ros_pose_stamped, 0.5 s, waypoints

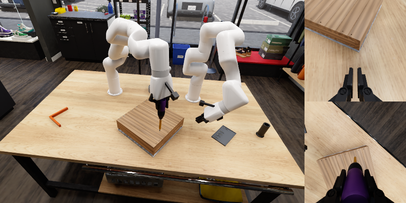R 562 84 323, 14 11 -98, 64 -77 0, 36. L 421 322 116, -9 -65 -76, -99 15 -2, 8. Camera 1147 87 807, -78 -7 -63, -11 99 3
right_pose: {position: {x: 0.5616, y: 0.0835, z: 0.3228}, orientation: {x: -0.936, y: -0.340, z: -0.085, w: 0.030}}
right_gripper: {position: 0.0360}
left_pose: {position: {x: 0.4207, y: 0.3223, z: 0.1156}, orientation: {x: 0.607, y: -0.714, z: 0.232, w: 0.260}}
left_gripper: {position: 0.0080}

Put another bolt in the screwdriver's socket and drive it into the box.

right_pose: {position: {x: 0.6119, y: 0.0691, z: 0.3026}, orientation: {x: -0.926, y: -0.367, z: -0.085, w: 0.032}}
right_gripper: {position: 0.0000}
left_pose: {position: {x: 0.4124, y: 0.4452, z: 0.0828}, orientation: {x: 0.507, y: -0.861, z: 0.023, w: 0.035}}
left_gripper: {position: 0.0090}
